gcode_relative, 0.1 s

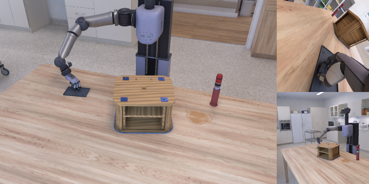R 432 -375 1, -1 -5 -100, 18 98 -5, 0, tips 15 34 90, 16 46 91, 5 38 53, -8 36 47. Base. Camera 1616 436 912, -79 -25 -56, -31 95 1

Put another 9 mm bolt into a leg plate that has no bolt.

G91 G1 X0.1 Y0.0 Z1.9
